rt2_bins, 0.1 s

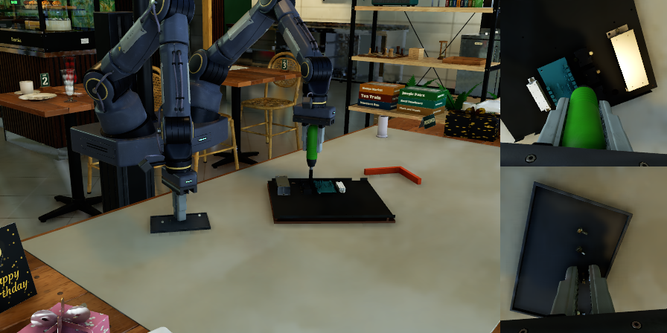R 421 -251 17, 0 -1 -100, -97 26 0, 11. L 551 145 142, 0 -1 -100, -96 -27 1, 31. Base. Camera 1395 -1073 546, -63 71 -30, 75 67 1

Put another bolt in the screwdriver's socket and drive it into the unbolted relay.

0 128 127 128 124 129 127 229 128 128 131 128 128 128 254 128 128 128
